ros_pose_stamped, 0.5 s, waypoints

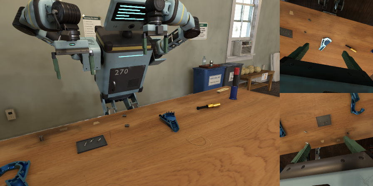R 469 -373 1047, 0 0 -100, 0 -100 0, 110. L 432 15 1106, 0 0 -100, 0 100 0, 110. Base. Camera 1115 -438 1143, -85 44 -29, 47 88 -5
right_pose: {position: {x: 0.4692, y: -0.3728, z: 1.0465}, orientation: {x: -1.000, y: 0.000, z: 0.000, w: 0.001}}
right_gripper: {position: 0.1100}
left_pose: {position: {x: 0.4320, y: 0.0145, z: 1.1058}, orientation: {x: -0.001, y: 1.000, z: 0.000, w: 0.001}}
left_gripper: {position: 0.1100}
base: {forward: 0.0000, left: 0.0000, turn_left: 0.000}

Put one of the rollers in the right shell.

right_pose: {position: {x: 0.4012, y: -0.4473, z: 0.9918}, orientation: {x: -0.990, y: -0.137, z: 0.021, w: -0.015}}
